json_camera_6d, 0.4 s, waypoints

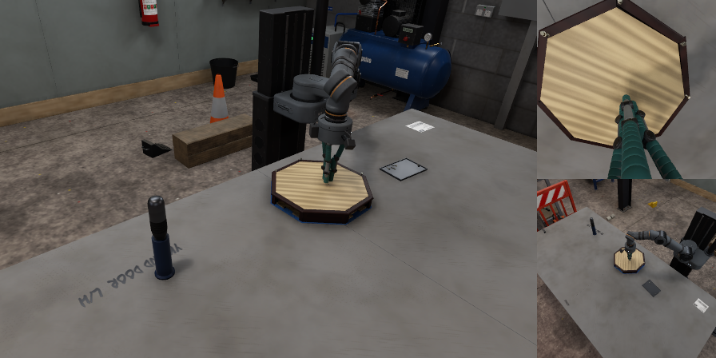R 185 -5 1278, -4 85 52, 42 -46 78, 6. Base. Camera 715, 4 -85 -52
{"arm": {"position": [0.185, -0.005, 1.278], "rotation": [-0.907, -0.253, 0.337, 0.419, -0.461, 0.782], "gripper": 0.006}, "base": [0.000, 0.000, 0.000]}

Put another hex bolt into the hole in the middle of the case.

{"arm": {"position": [0.185, -0.003, 1.279], "rotation": [-0.910, -0.249, 0.332, 0.413, -0.460, 0.786], "gripper": 0.006}, "base": [0.000, -0.001, 0.000]}
